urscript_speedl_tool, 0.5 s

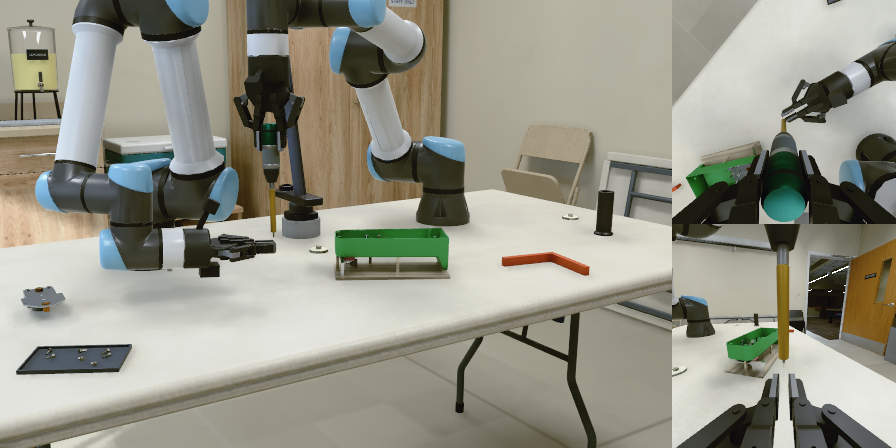R -144 355 1413, 96 5 28, 28 0 -96, 10. L -124 147 1419, 0 100 -1, -97 1 24, 33. Camera 452, 0 21 98, 100 0 0

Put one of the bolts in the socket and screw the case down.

speedl(in_tool([-0.004, 0.012, -0.054, 0.05, -0.05, 0.06]), a=5) # right
rq_move(225) # right
speedl(in_tool([-0.046, -0.036, 0.000, 0.00, 0.00, 0.00]), a=5) # left
rq_move(186) # left
